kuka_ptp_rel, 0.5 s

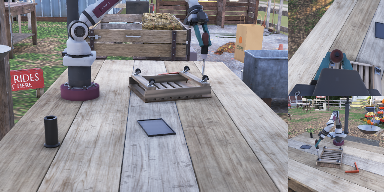R joints -16 44 62 -62 86 68, 544 12 241, 23 -52 -82, -92 -39 -1, 29. Camera 271 -1607 475, 1 96 -28, 100 0 2

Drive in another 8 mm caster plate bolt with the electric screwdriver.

PTP_REL {A1 0.07, A2 0.76, A3 0.98, A4 0.22, A5 -1.39, A6 1.81}
GRIP(0.0)
